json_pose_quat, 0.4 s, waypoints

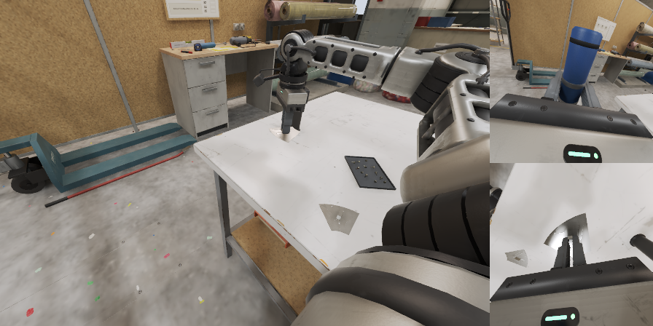R 421 -476 122, 0 0 -100, 82 -57 0, 7. L 507 213 267, 94 -34 -1, -34 -94 1, 34. Base. Head -40 38. Camera 106 -56 393, 60 -51 -62, -64 -77 0
{"right": {"position": [0.421, -0.476, 0.122], "rotation": [0.001, 0.886, 0.465, 0.001], "gripper": 0.007}, "left": {"position": [0.507, 0.213, 0.267], "rotation": [0.125, 0.699, -0.120, 0.694], "gripper": 0.034}, "base": [0.000, 0.000, 0.000], "head": [-0.699, 0.665]}

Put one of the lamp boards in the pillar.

{"right": {"position": [0.334, -0.496, 0.131], "rotation": [-0.002, 0.941, 0.338, 0.000], "gripper": 0.000}, "left": {"position": [0.507, 0.213, 0.268], "gripper": 0.000}}
